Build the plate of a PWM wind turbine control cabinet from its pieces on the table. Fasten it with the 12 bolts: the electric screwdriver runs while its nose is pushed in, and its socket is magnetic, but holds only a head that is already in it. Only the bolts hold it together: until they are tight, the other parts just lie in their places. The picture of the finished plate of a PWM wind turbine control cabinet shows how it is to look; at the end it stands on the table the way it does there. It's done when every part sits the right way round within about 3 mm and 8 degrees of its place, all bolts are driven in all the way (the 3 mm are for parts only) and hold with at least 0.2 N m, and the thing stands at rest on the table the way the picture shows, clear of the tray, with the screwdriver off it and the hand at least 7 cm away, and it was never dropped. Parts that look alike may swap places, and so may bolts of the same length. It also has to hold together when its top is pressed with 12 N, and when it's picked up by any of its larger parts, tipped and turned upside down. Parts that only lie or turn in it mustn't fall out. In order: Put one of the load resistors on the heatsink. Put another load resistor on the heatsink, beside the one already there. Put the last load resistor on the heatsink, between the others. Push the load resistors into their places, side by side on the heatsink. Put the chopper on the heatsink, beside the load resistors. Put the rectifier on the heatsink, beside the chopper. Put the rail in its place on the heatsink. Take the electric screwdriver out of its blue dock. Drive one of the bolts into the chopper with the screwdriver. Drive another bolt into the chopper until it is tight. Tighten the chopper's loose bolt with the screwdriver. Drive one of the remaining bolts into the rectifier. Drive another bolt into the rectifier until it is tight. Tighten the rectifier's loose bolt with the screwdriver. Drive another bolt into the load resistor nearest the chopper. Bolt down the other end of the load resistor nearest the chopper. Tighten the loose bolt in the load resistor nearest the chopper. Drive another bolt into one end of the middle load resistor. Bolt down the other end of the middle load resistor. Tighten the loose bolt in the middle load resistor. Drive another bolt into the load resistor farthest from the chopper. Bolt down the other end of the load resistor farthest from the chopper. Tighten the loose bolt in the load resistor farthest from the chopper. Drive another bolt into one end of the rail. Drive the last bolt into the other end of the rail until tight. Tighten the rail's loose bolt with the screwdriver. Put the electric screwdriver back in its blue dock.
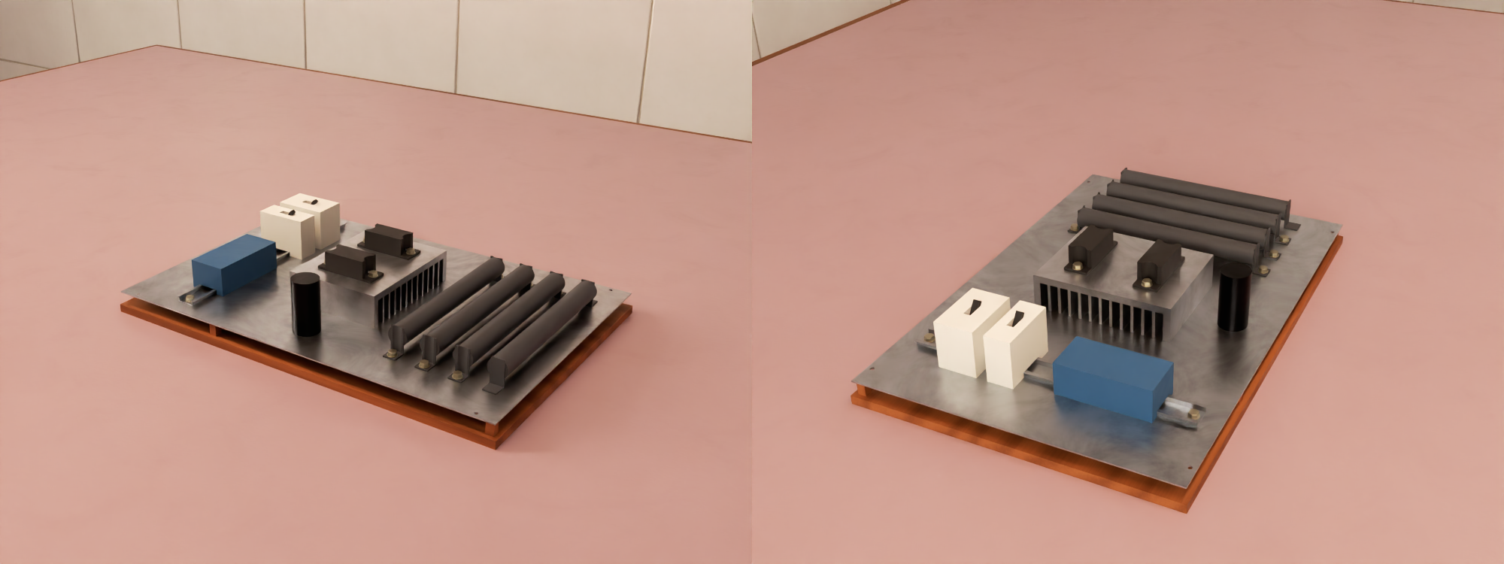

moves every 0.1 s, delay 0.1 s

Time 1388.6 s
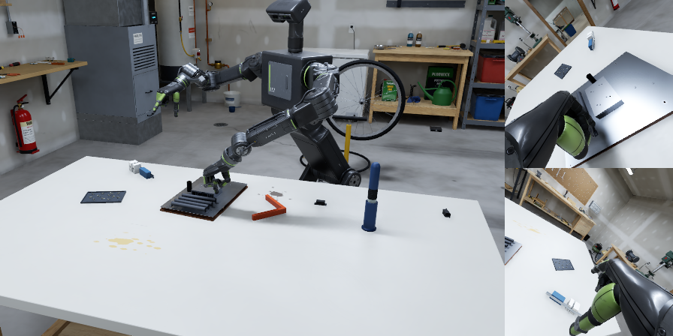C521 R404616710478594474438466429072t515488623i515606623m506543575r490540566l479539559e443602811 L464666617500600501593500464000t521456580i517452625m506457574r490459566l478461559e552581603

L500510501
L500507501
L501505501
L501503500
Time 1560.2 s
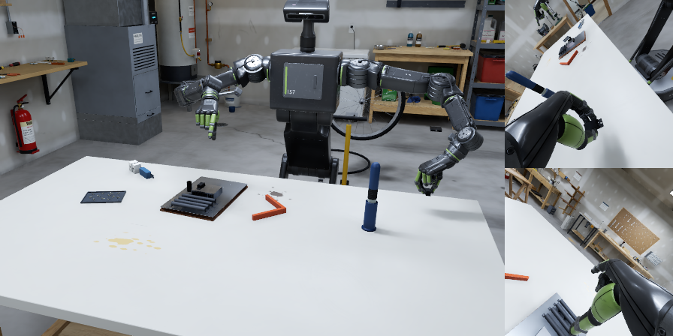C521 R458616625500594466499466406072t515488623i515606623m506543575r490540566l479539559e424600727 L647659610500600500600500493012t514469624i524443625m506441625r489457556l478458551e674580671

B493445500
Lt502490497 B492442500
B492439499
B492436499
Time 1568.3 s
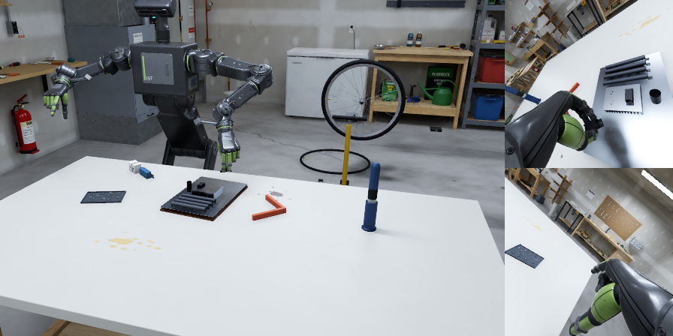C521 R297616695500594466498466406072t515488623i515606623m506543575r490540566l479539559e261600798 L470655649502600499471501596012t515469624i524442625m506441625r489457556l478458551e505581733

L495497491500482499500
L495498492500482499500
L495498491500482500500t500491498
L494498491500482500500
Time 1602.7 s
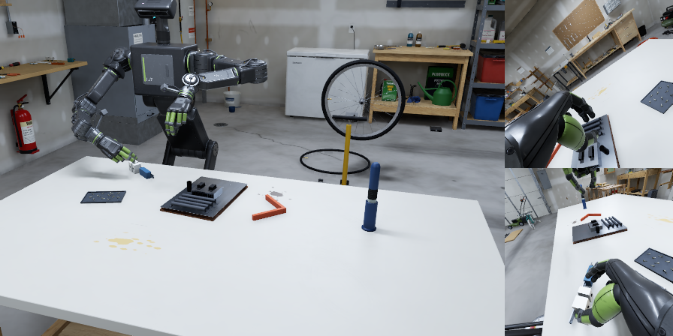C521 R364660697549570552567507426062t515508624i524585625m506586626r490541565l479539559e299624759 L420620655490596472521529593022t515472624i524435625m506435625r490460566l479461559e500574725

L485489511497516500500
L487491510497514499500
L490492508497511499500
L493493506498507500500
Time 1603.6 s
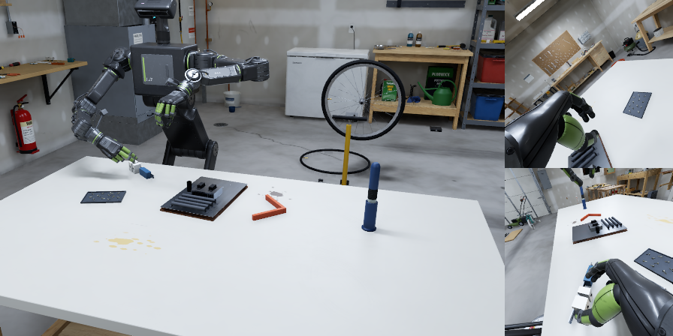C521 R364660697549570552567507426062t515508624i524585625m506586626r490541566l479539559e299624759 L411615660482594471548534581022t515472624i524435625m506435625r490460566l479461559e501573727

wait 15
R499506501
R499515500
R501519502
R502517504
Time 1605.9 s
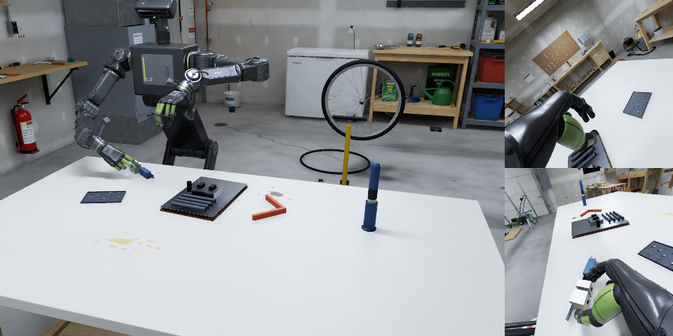C521 R365670698549570552567507427062t515508624i524585625m506586626r490541566l479539559e302627760 L411615660482594471548534581022t515472624i524435625m506435625r490460566l479461559e501573727

R502502504
hold
hold
Rt500506500i500495500m500495500
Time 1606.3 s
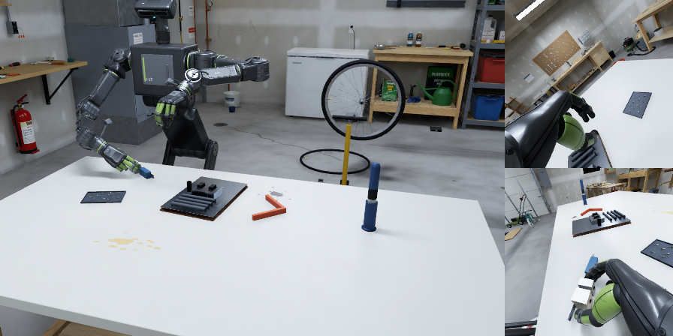C521 R366671699549570552567507426062t515508624i524585625m506586626r490541566l479539559e302628761 L411615660482594471548534581022t515472624i524435625m506435625r490460566l479461559e501573727

hold
Rt500506500i500495500m500495500
Rt500504500i500495500m500495500
Rt500504500i500495500m500495500
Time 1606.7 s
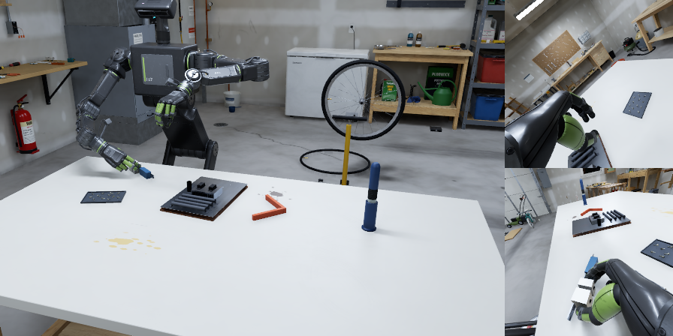C521 R366671699549570552567507426051t515514624i524580625m506580626r490541566l479539559e302628761 L411615660482594471548534581022t515472624i524435625m506435625r490460566l479461559e501573727

Rt500504500i500495500m500495500
Rt501507500i500497500m500497499
Rt502518497i499493499m500492497r500500498l500500498
Rt502529494i499488498m500488496r500500497
Rt502528493i499487497m500487496l501500497
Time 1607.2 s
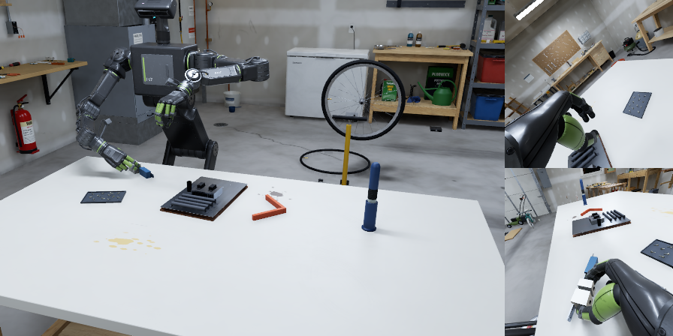C521 R366671699549570552567507426046t515516625i524577626m506577625r490541565l479539559e302628761 L411615660482594471548534581022t515472624i524435625m506435625r490460566l479461559e501573727

Rt502530492i499484497m500485496r500500497
Rr500500497l501500498
Rl500500498
Rr500500497l500500498
R500499501l500500498
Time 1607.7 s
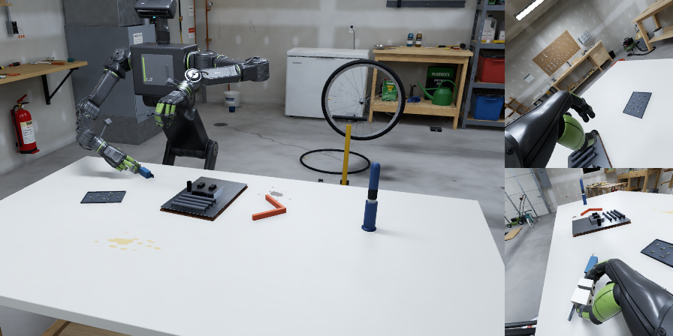C521 R366671699549570552567507426045t515517624i524577625m507577625r491540560l479539554e302628761 L411615660482594471548534581022t515472624i524435625m506435625r490460566l479461559e501573727

Rr500501497l500501498
Rl500501498
Rr499501498
Rr499501499l500501499
hold
Rr500502499l500501499
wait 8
R499498501
R499495501m499485496
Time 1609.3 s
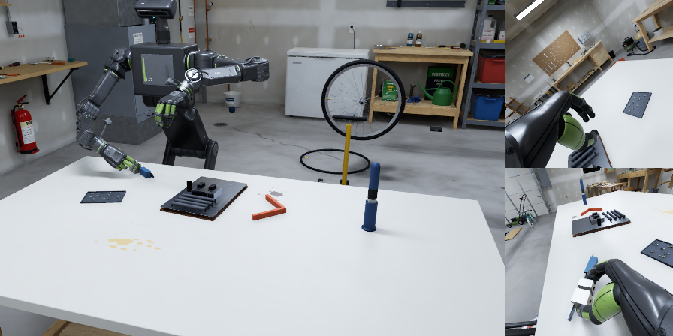C521 R366671699549570552567507426045t515517624i524577625m507577625r490543556l478542551e302628761 L411615660482594471548534581022t515472624i524435625m506435625r490460566l479461559e501573727

R499490501499500500500
R500486502497500502500
R500485503495500505500
R501489503492500508500
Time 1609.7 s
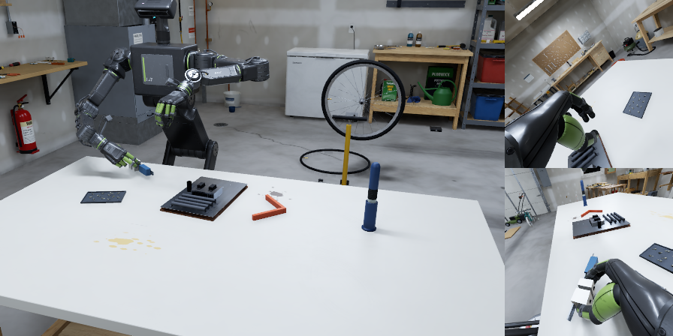C521 R366667699547573550567507426045t515517624i524577625m506577625r490543556l478542551e300627762 L411615660482594471548534581022t515472624i524435625m506435625r490460566l479461559e501573727

R502494503490499510500
R503497504489499511500
R503498503489500511500e491494501
R502498503489500512500
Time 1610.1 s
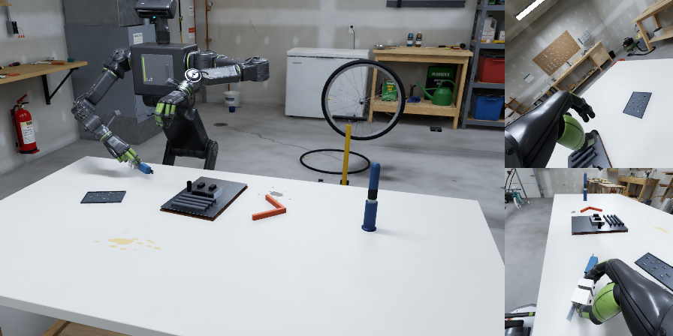C521 R367666700535586538567506426045t515517624i524577625m506577625r490543556l478542551e296626763 L411615660482594471548534581022t515472624i524435625m506435625r490460566l479461559e501573727

R502498504489499512500
R503498505489499511500
R503499505489500511500
R503499504489500511500
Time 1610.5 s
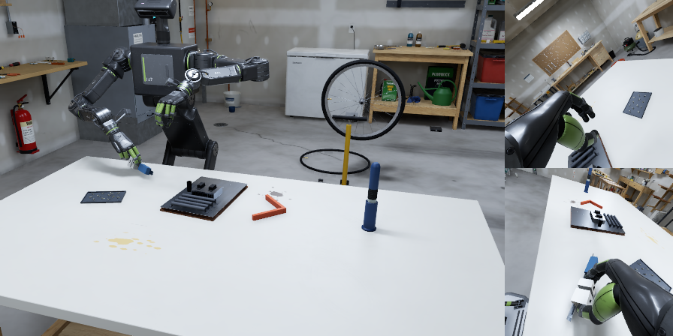C521 R368666701519595523566505425045t515517624i524577625m506577625r490543556l478542551e293624763 L411615660482594471548534581022t515472624i524435625m506435625r490460566l479461559e501573727

R502499504489500511500
R503499504489499512500
R503499504489499512500
R503499504489500511500
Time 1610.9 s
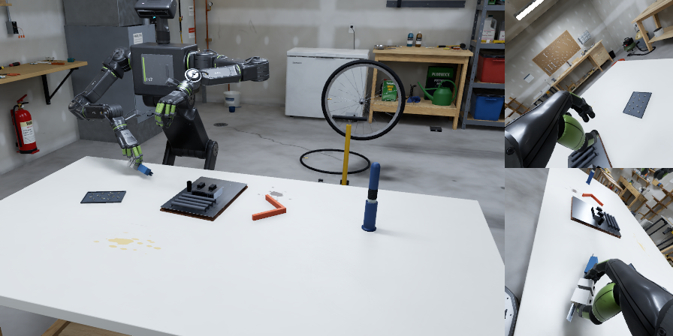C521 R368667701501600507566504425045t515517624i524577625m506577625r490543556l478542551e293624763 L411615660482594471548534581022t515472624i524435625m506435625r490460566l479461559e501573727

R503500504489500511500
R503500504489499512500
R503500504489499512500
R503501504489500511500
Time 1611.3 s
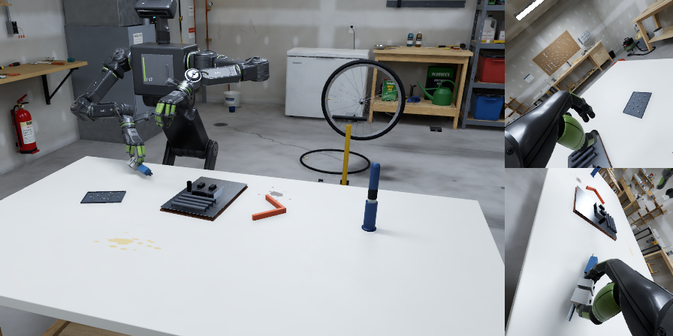C521 R369667702484598490566503425045t515517624i524577625m506577625r490543556l478542551e296625763 L411615660482594471548534581022t515472624i524435625m506435625r490460566l479461559e501573727

R502501504489500511500
R501501504489500512500
R502501504489499512500
R503502504489499512500
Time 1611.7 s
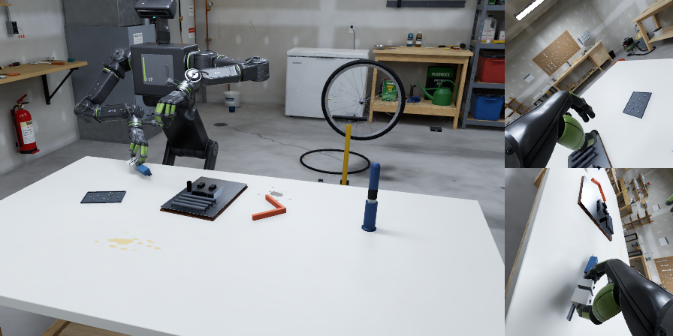C521 R369667702468591474565502424045t515517624i524577625m506577625r490543556l478542551e299628763 L411615660482594471548534581022t515472624i524435625m506435625r490460566l479461559e501573727

R502502503489500511500
R502502503489500511500t503529492e511503497
R501504503490500511500
R501508502491500509500
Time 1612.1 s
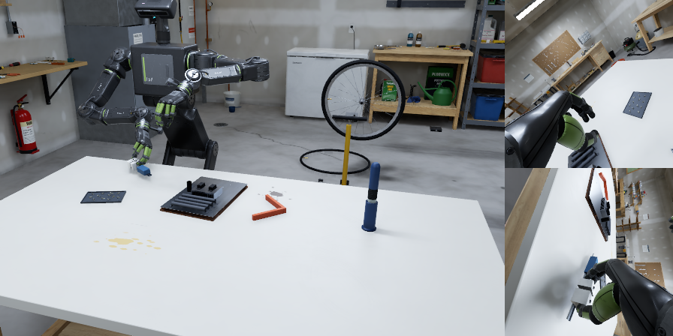C521 R370668702453579460565501424044t515517624i524577625m507577625r490543556l478542551e303630763 L411615660482594471548534581022t515472624i524435625m506435625r490460566l479461559e501573727

R500511502494500506500
R500509502497500504500
R501506502
R500504501
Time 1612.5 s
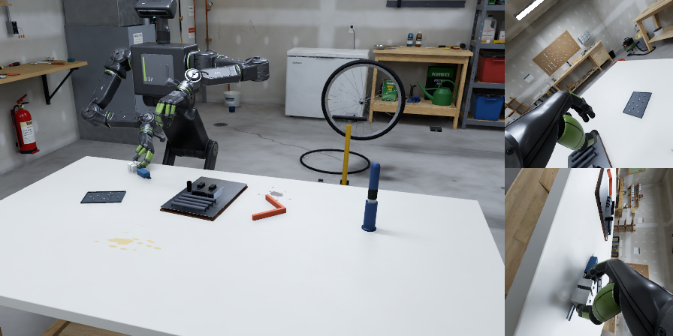C521 R370672703447571454565500424044t516517624i524577625m507577625r490543556l478542551e307632763 L411615660482594471548534581022t515472624i524435625m506435625r490460566l479461559e501573727

R499503501
hold
hold
hold
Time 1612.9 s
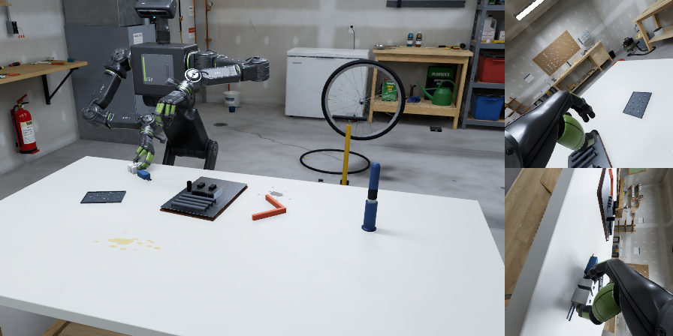C521 R370674703447571455565501424045t516517624i524577625m506577625r490543556l478542551e307633764 L411615660482594471548534581022t515472624i524435625m506435625r490460566l479461559e501573727

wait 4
Rt502525494i499486497m499487497
Rt501510498i499494499m500495499
Rt500499500i500501500m500501500
Rt500498500i500503500m500503500
Rt500496500i500505500m500505500
Rt500492500i500508500m500508500r500498504l500499503
Rt500493500i500504500m500504500r500499503
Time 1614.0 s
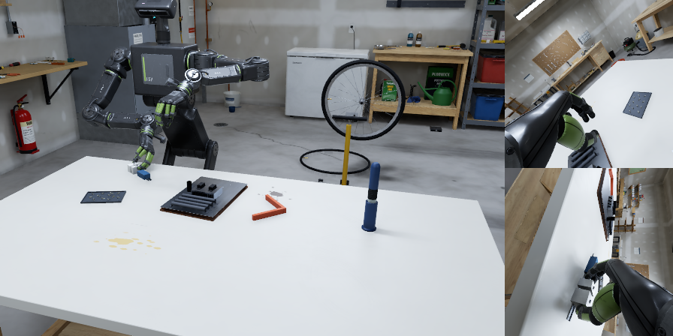C521 R370674703447571454565501424051t516514624i524580625m506581625r490543556l478542551e307633764 L411615660482594471548534581022t515472624i524435625m506435625r490460566l479461559e501573727

Rt500497500r500498507l501498506
Rr500500504l500499503
R500497501t500501500r500500504l500500503
R499494501r500500502l500500502
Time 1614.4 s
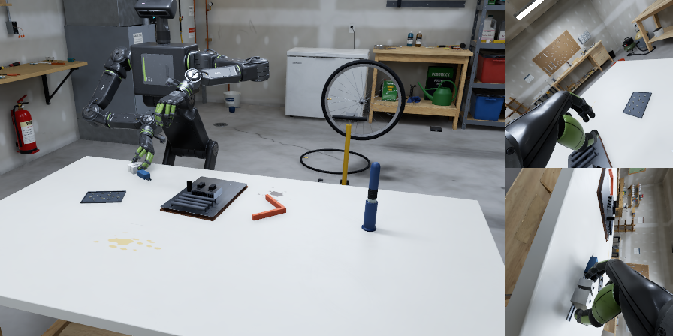C521 R370674703447571454565500424061t516508624i524584625m507585625r490541562l479540556e307633764 L411615660482594471548534581022t515472624i524435625m506435625r490460566l479461559e501573727

R499491501r500500502
R499490501l500500502
R500487501r500499501l500500501
R500483502r500499501l500499501
